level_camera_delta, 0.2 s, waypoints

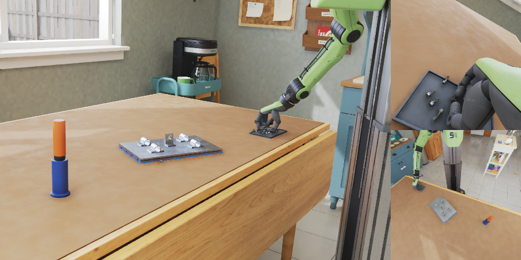R 309 464 1816, -9 99 -10, -80 -1 60, 3, tips 17 34 106, 18 61 108, 6 43 74, -10 40 66. Base. Camera 466, 1 25 97, 100 -5 0

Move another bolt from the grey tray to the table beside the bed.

R500503500500500500501t500500500i500500500m500500499r500500500 B500500500
